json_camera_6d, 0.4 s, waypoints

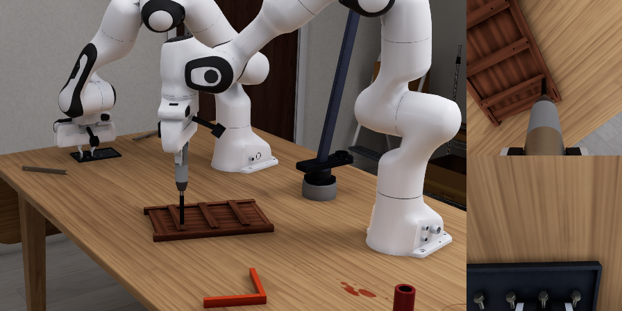R -487 -8 2462, -2 95 30, -88 13 -46, 11. L -126 -2 1803, 0 95 31, -19 30 -94, 32. Camera 774, 2 -95 -31
{"right": {"position": [-0.487, -0.008, 2.462], "rotation": [0.474, 0.273, -0.837, -0.880, 0.130, -0.456], "gripper": 0.011}, "left": {"position": [-0.126, -0.002, 1.803], "rotation": [0.982, 0.056, -0.178, -0.187, 0.301, -0.935], "gripper": 0.032}}

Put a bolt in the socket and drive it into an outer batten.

{"right": {"position": [-0.487, -0.005, 2.462], "rotation": [0.474, 0.274, -0.837, -0.881, 0.130, -0.456], "gripper": 0.011}, "left": {"position": [-0.126, -0.003, 1.802], "rotation": [0.982, 0.057, -0.179, -0.188, 0.301, -0.935], "gripper": 0.000}}
